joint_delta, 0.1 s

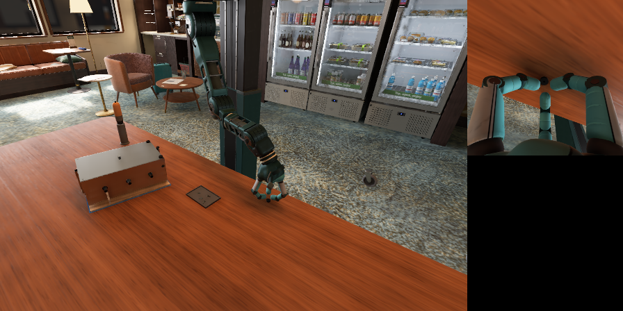R joints -85 25 68 17 -57 153, 99 506 20, 0 -1 -100, 29 -96 1, 20, tips 0 -18 137, 16 9 136, -16 9 137. Torso joints 689. Base. Camera 619 1033 616, -49 -71 -50, -83 56 1

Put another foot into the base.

R500500476508527488501t500500500i500500500m500500500 B500500500
